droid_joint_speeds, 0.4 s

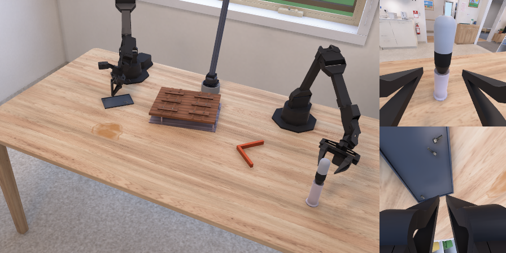R joints 31 -8 137 -35 42 -71, 355 -385 62, 40 -22 -89, 76 62 19, 10. L joints -42 18 113 97 55 52, 525 666 141, 92 -27 -29, -28 -96 0, 62. Camera 1721 614 1085, -74 -31 -59, -42 91 4

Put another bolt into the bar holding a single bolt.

[-0.33, -0.01, 0.15, 0.11, -0.10, -0.89, 0.85, 0.00, 0.00, 0.00, 0.00, 0.00, 0.00, 0.06]
